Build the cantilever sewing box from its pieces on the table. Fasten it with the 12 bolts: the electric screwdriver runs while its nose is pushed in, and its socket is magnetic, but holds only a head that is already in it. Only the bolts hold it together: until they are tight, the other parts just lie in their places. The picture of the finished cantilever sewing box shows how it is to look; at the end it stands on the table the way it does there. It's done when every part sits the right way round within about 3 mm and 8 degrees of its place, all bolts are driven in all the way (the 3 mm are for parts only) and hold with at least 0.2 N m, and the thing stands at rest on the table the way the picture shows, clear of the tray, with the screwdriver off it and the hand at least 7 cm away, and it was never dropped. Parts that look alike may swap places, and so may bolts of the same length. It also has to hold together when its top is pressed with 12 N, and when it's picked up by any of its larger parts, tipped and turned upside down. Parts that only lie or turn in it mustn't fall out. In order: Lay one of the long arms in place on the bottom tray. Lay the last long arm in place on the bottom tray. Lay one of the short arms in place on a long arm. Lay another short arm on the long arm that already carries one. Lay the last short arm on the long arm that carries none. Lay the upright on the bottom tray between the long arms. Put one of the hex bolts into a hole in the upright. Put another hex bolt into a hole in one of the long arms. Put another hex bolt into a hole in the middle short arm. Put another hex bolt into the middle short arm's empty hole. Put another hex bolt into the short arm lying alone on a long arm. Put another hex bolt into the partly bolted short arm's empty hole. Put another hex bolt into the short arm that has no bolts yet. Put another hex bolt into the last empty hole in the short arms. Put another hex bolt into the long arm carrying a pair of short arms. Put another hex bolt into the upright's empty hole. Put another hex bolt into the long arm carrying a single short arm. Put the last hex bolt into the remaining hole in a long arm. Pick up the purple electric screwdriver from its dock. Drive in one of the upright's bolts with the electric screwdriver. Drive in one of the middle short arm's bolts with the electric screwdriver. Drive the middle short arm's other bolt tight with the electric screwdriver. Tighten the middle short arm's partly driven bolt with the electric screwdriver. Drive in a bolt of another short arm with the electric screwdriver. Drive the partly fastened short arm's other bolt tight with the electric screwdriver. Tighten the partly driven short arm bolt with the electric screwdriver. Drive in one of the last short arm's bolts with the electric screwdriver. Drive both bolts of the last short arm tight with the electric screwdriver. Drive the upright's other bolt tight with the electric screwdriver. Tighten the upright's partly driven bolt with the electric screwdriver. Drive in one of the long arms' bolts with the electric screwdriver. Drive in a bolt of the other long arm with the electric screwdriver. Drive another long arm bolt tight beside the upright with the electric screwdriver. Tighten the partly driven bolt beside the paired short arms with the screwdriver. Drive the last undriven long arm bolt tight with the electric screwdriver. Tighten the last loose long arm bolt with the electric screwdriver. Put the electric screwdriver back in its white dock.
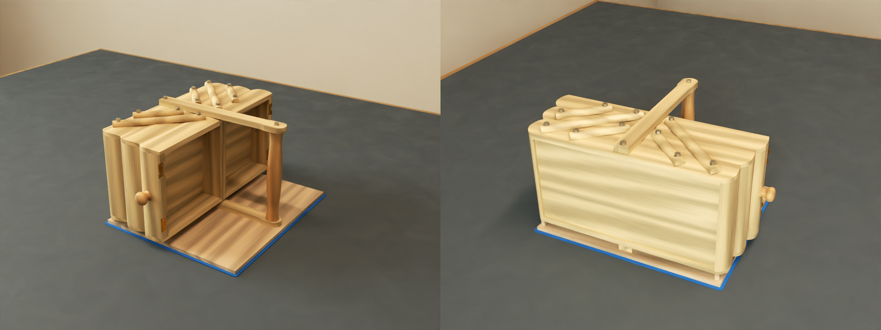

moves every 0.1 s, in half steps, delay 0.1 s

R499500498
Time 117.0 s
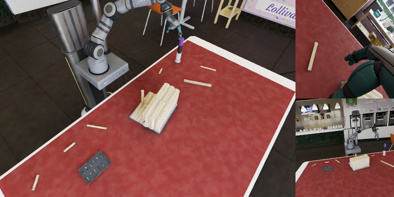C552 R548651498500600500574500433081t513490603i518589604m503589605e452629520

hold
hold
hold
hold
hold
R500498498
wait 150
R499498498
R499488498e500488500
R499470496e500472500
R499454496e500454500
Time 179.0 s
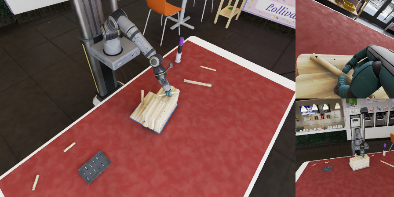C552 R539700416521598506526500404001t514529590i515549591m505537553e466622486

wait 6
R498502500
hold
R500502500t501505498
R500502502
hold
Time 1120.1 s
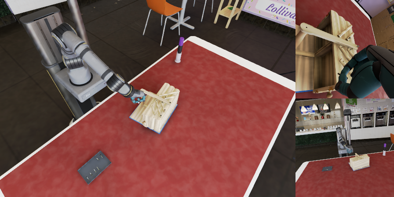C552 R497686390499600493595503531000t515534590i516544591m505536558e414610425

R539494516489512495500
R537496517489512495500
R535496517489510495500
R536498515488510497500
R534498512490510498500
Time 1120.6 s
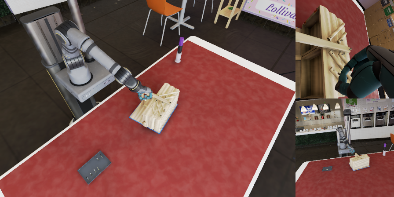C552 R506685393501599484598502522000t515534590i516544591m505536558e417609429

R534498512490510498500
R532498512490510498500
R530498513490510498500
R528498513490508498500
R528498511490508498500
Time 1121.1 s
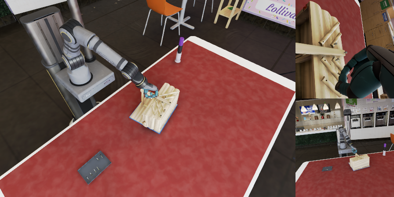C552 R513685396501597476599502514000t515534590i516544591m505536558e421609432

R528498511490508498500
R528500511490508500500
R526500510490508500500
R526500510490508500500i500499500
R526498510490508498500
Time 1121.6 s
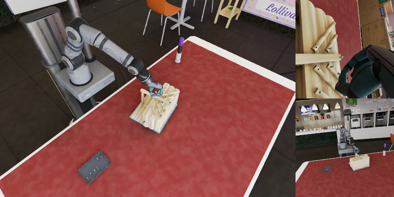C552 R520685398500595469600503508000t515534590i516544591m505536558e426610436

R527496508490506498500
R527498508490506498500
R526500510492506500500
R526502510492506500500
R524500510490506500500
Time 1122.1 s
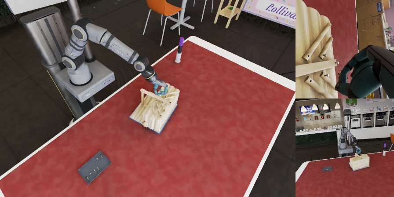C552 R526685401499593462600502502000t515534590i516544592m505536558e431611440

R522500509490506500500
R522500511490506500500
R524502510490506500500
R524502510490506500500
R525502508490504500500
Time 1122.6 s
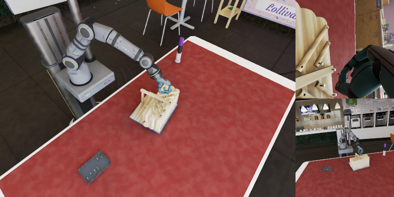C552 R531685403497589455600502497000t515534590i516544592m505536558e436614446

R524502510490502500500
R524504510490500500500
R526504510490500500500
R524504510488500499500
R524504510488500499500
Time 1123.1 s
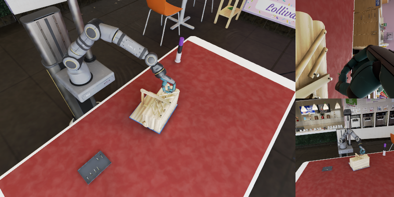C552 R537686405496585448600502496000t515534590i516544592m505536558e441618450

R524508510488500499500
R525508508488500499500
R523510507488500499500
R523510507488500499500
R521512507488500499500
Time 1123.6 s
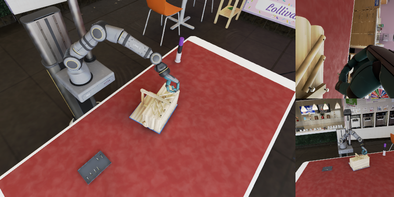C552 R543687407496580440600501496000t515534590i516544592m505536558e446622455

R520514509488500499500
R517518508488500499500
R511518507490500500500i500498499
hold
R500504500
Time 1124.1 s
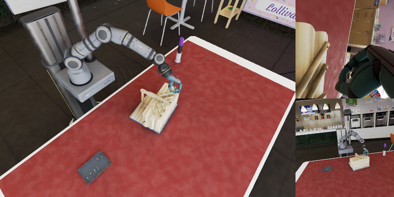C552 R547691409497575433600500495000t515534590i516544592m505536558e451628460

R499500498
hold
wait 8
R498500500496500501500
R498498500489500502500
R500498500485500501500
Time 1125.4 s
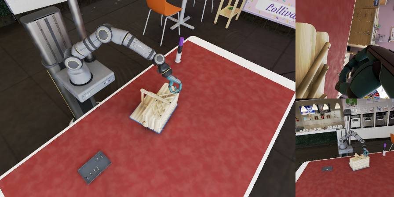C552 R547691409497574433600500496000t515534590i516544592m505536558e451629461

R500498500485500501500
R500498500485500501500
R500498502485500501500
R498498500484500500500
R498500501484500500500
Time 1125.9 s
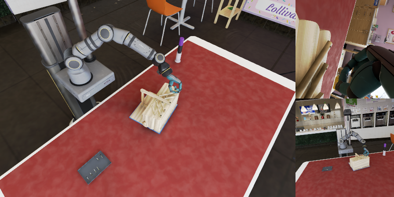C552 R547691409496566425600501496000t515534590i516544592m505536558e452631466

R500500502484500500500
R500498502485500501500
R500498500485500501500
R498498500485500501500
R498500500484500500500
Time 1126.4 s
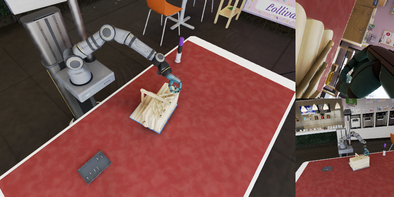C552 R547690410496556417600501496000t515534590i516543592m505536558e453635471

R500500502484500500500
R500500500484500500500
R500498500485500501500
R500498500485500501500
R500500500485500501500
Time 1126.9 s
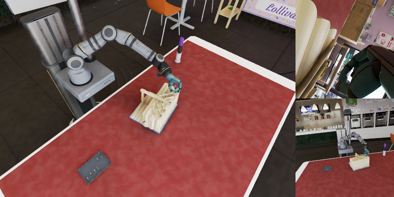C552 R547690410496545411600500496000t515534590i516543592m505536558e453639476

R500500500484500500500
R500500502484500500500
hold
R500498500
hold
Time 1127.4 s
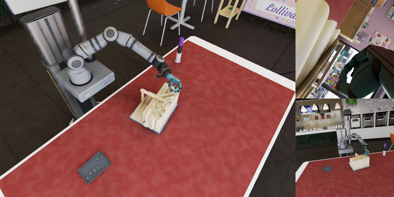C552 R547690410496535406600500496000t515534590i516543592m505536558e454644480

hold
hold
hold
hold
hold
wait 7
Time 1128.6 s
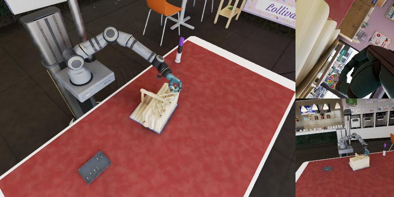C552 R548689410496535406600500496000t515534590i516543592m505536558e454644480

hold
hold
hold
hold
hold
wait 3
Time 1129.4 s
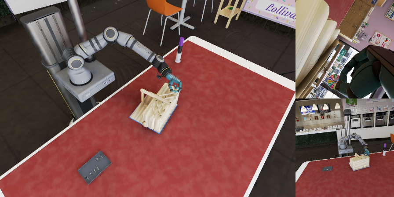C552 R548689410496535406600500496000t515534590i516543592m505536558e454644480

hold
hold
hold
hold
hold
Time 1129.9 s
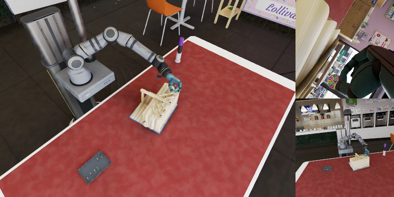C552 R548689410496535406600500496000t515534590i516543592m505536558e454644480

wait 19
R499502498
R499512498
R499520498500498500500
R499524498
R499522498
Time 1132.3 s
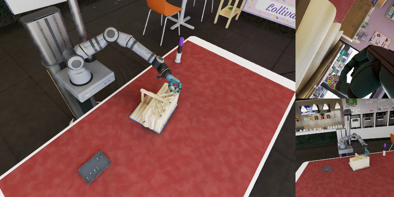C552 R547691410496534406600500496000t515534590i516543592m505536558e454646481

R499520498
R499514498
R499508498
hold
hold
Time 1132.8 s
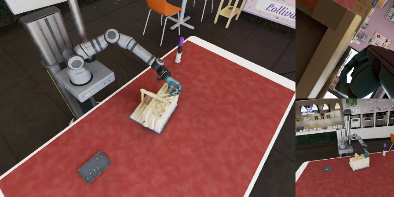C552 R547695410497534406600500496000t515534590i516543592m505536558e455648481

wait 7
R500500500
R498500501
hold
R498498500
hold
hold
hold
hold
hold
hold
R499498498
hold
hold
hold
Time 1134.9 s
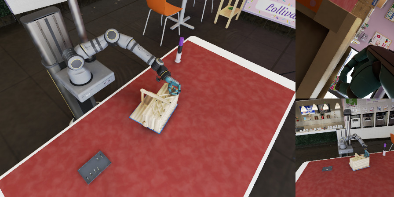C552 R547695410497534406600500496000t515534590i516543592m505536558e455648482

hold
hold
hold
hold
hold
R500502498
R500504498
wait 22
R499500498
R499502498
hold
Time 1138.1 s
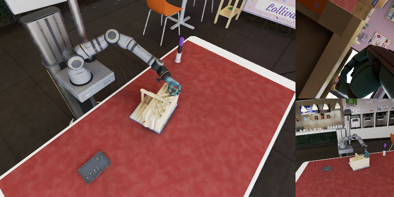C552 R547696410497534406600500496000t515534590i516543592m505536558e455649481

hold
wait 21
R498500501
hold
R498500501
hold
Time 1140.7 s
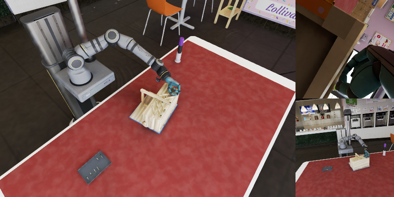C552 R547697410497534406600500497000t515534590i516543592m505536558e455649482

R498498500
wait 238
R499494498
R498482500
R498468500
R498458500
R499456498
